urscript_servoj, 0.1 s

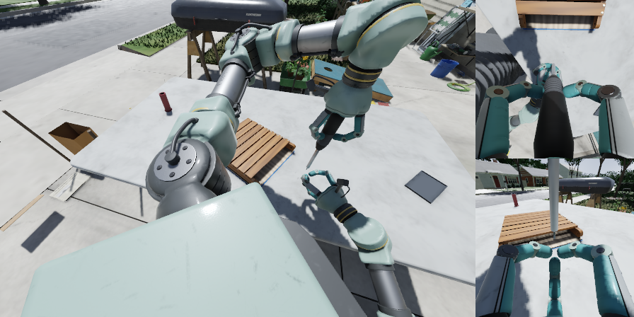R joints 39 4 -64 87 -99 36 -121, 415 268 871, 0 99 -14, 86 -7 -50, 10, tips 0 -13 133, 11 6 133, -11 6 133. L joints 104 56 -80 117 -123 132 69, 417 277 1058, 2 -1 -100, 59 81 1, 28, tips 0 21 133, 20 -14 133, -18 -10 132. Torso joints 331. Base. Head 67 50. Camera 56 73 1361, 25 58 -77, 92 -40 0
servoj([0.6804, 0.0634, -1.1225, 1.5188, -1.7348, 0.6201, -2.1195]) # right
rq_move(237) # right
set_thumb([0.000, -0.013, 0.133]) # right
set_index([0.011, 0.006, 0.133]) # right
set_middle([-0.011, 0.006, 0.133]) # right
servoj([1.8076, 0.9730, -1.3911, 2.0350, -2.1410, 2.2982, 1.2114]) # left
rq_move(205) # left
set_thumb([0.000, 0.021, 0.133]) # left
set_index([0.020, -0.014, 0.133]) # left
set_middle([-0.018, -0.010, 0.132]) # left
set_torso([0.331])
set_base([0.000, 0.000, 0.0000])
set_head([1.1609, 0.8800])

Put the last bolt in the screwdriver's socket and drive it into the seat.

servoj([0.7443, 0.1791, -1.1562, 1.6650, -1.8713, 0.6639, -1.8989]) # right
set_index([0.011, 0.007, 0.133]) # right
servoj([1.8564, 1.0283, -1.4492, 2.0199, -2.1961, 2.3514, 1.1988]) # left
rq_move(231) # left
set_thumb([0.001, 0.007, 0.124]) # left
set_index([-0.002, -0.001, 0.115]) # left
set_middle([0.001, -0.002, 0.120]) # left
set_base([0.000, 0.000, -0.0004])
